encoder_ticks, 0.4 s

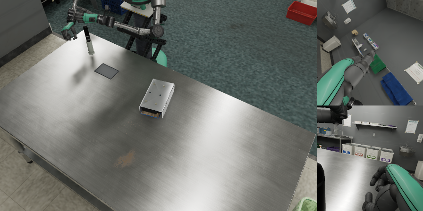R joints 50 49 -48 103 36 -29 59, 634 -114 139, 35 56 -75, 91 -1 42, 7, tips 17 31 106, 18 63 108, 6 43 74, -10 40 66, -21 39 60. L joints 47 24 -41 105 97 -19 44, 522 -95 339, -20 -96 19, -98 17 -13, 0, tips 65 -96 80, 23 -81 105, 5 -84 111, -14 -78 106, -32 -68 91. Torso joints 204. Base. Camera 1617 1260 1349, -53 -35 -77, -55 83 -1
2616,2609,1502,3222,2462,1715,2722,7,17,31,106,18,63,108,6,43,74,-10,40,66,-21,39,60,2583,2324,1586,3248,3149,1836,2548,0,65,-96,80,23,-81,105,5,-84,111,-14,-78,106,-32,-68,91,204,0,0,2048

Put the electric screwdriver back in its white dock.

done
